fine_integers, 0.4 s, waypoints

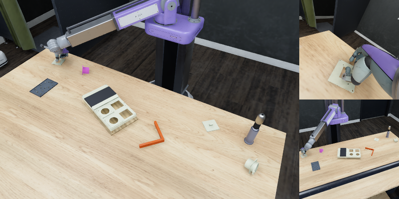R 490 -611 13, 7 -28 -96, -96 -26 0, 7, tips 18 29 104, 18 66 105, 6 37 87, -8 31 78, -18 32 70. Base. Camera 1425 619 1021, -62 -33 -71, -48 88 1
48981,-61122,1307,23410,-17864,3363,704,1760,2914,10354,1778,6584,10478,603,3653,8682,-832,3121,7837,-1838,3222,7028,0,0,0

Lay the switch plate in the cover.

49031,-61295,289,23410,-17859,3380,723,1752,2897,10355,1776,6540,10465,575,3608,8686,-836,3126,7831,-1827,3229,7041,2,-22,-1
